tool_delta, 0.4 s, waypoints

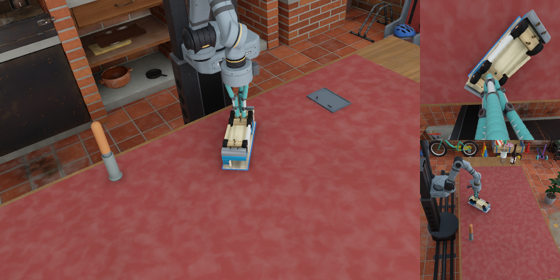R 9 798 1121, 1 100 4, -30 4 -95, 11. Base. Camera 906, -8 63 77, 99 13 0

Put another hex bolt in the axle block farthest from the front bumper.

R597395492498500448499
